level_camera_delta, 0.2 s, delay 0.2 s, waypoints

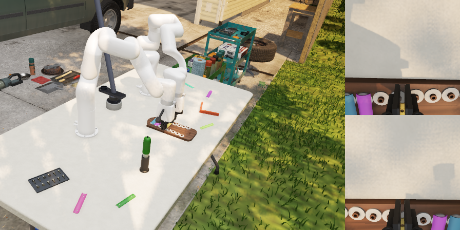R 69 954 1542, 0 100 -1, -91 0 42, 4. L 126 956 1664, 0 100 1, 91 0 -41, 6. Camera 1010, 6 49 87, 99 -12 0

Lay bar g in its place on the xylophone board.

R498508515501500499502 L496506504499503501502
